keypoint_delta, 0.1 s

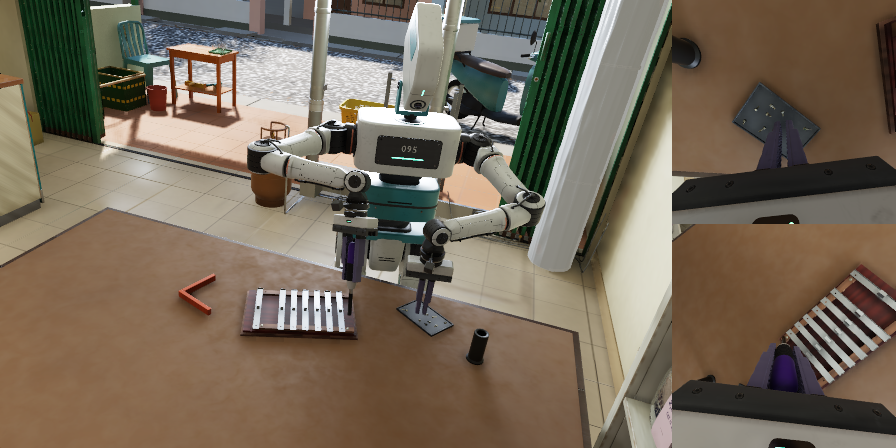R 113 778 1190, 2 92 -40, -66 31 69, 30. L 337 912 1250, 0 100 0, -99 0 13, 9. Base. Camera 1703, 4 46 89, 100 -9 0

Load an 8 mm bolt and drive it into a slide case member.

R500499500494504507507498494 L500501500 B500500500
